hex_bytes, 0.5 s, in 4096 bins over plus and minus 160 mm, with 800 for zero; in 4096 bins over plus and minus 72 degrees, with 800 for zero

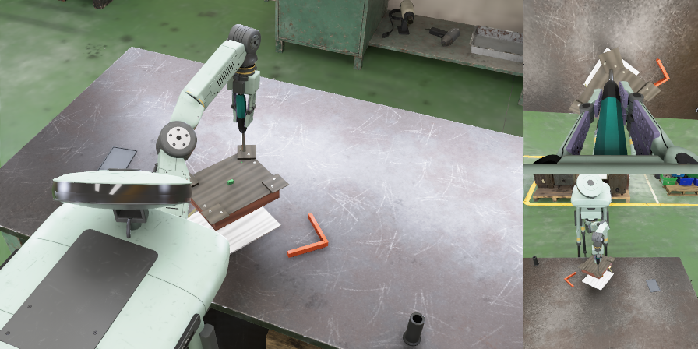R -71 1104 1412, -6 99 -15, 94 0 -33, 27. Base. Camera 1448, -1 69 73, 100 1 0

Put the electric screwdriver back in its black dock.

800800800800800800FF46D845F800
